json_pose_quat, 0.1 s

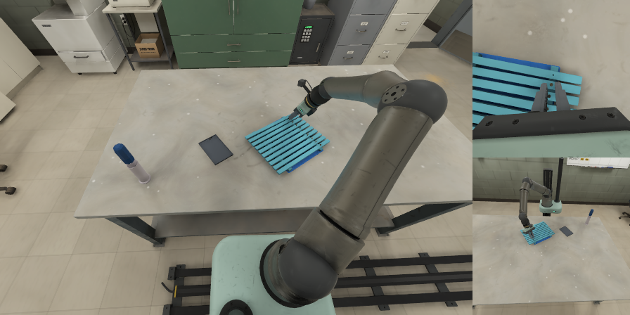R 677 -137 58, 31 34 -89, 74 -67 1, 13. Base. Camera 5 149 669, 57 -1 -82, -2 -100 0
{"arm": {"position": [0.677, -0.137, 0.058], "rotation": [0.094, -0.888, -0.393, -0.218], "gripper": 0.013}, "base": [0.000, 0.000, 0.000]}

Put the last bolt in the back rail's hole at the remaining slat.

{"arm": {"position": [0.677, -0.136, 0.060]}}
